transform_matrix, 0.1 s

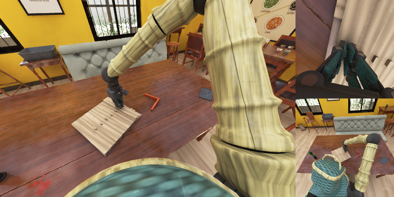R 620 84 51, 0 -1 -100, -71 71 0, 7. Base. Camera 131 -17 549, 71 -14 -69, -20 -98 0
matrix: -0.706 -0.708 -0.004 0.620 -0.708 0.706 -0.006 0.084 0.007 -0.001 -1.000 0.051; gripper: 0.007
base: 0.000 0.000 0.000

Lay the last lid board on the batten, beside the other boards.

matrix: -0.704 -0.710 -0.005 0.621 -0.710 0.705 -0.004 0.084 0.006 0.001 -1.000 0.047; gripper: 0.000
